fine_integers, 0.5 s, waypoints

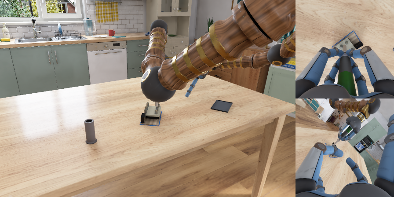R 713 -282 194, 0 100 0, 100 0 0, 19, tips 0 -19 162, 146 0 157, 0 20 163, -146 0 158. L 701 -17 165, -1 2 -100, -71 71 2, 18, tips 0 20 176, 18 0 176, -1 -18 175, -19 2 176. Base. Camera 19 726 524, 66 -65 -38, -70 -71 0
71286,-28242,19399,-12094,-12136,-12067,1935,0,-1941,16237,14591,-10,15732,15,1954,16292,-14602,-14,15761,70065,-1723,16479,-12048,28984,341,1765,0,1973,17573,1792,-49,17580,-129,-1752,17534,-1904,155,17569,0,0,0

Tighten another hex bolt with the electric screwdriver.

71347,-28243,19314,-12041,-12154,-11981,1966,0,-1948,16239,14504,-11,15833,16,1986,16229,-14547,-15,15774,71485,-3565,16040,-12065,28996,418,316,0,658,16776,-507,-23,16069,-30,322,16140,315,-12,16131,26,-19,-5
